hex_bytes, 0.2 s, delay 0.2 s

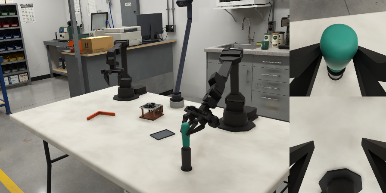R -237 445 1863, 0 100 -1, -99 0 16, 62. L 136 466 1052, -66 63 -40, -51 0 86, 34. Camera 632, -2 28 96, 100 6 0

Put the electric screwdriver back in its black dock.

8008008008008008001147FA8018058008087FCA2F
